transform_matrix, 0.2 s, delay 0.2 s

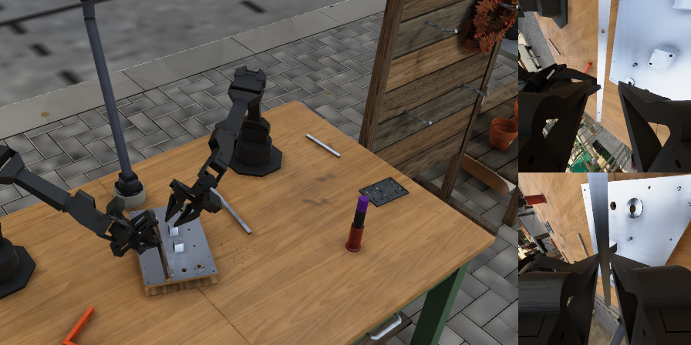R 341 -108 903, 2 73 -69, -27 -66 -70, 11. L 325 -44 932, -1 -73 -68, 26 66 -71, 32. Camera 1455 -764 2194, -58 52 -63, 63 77 7
right matrix: 0.963 -0.268 0.017 0.341 -0.196 -0.659 0.726 -0.108 -0.183 -0.703 -0.688 0.903; gripper: 0.011
left matrix: -0.966 0.257 -0.011 0.325 0.184 0.660 -0.729 -0.044 -0.180 -0.706 -0.685 0.932; gripper: 0.032

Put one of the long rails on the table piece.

right matrix: 0.967 -0.254 0.013 0.341 -0.182 -0.655 0.734 -0.099 -0.178 -0.712 -0.679 0.905; gripper: 0.001
left matrix: -0.966 0.260 -0.011 0.325 0.185 0.659 -0.729 -0.044 -0.183 -0.706 -0.684 0.933
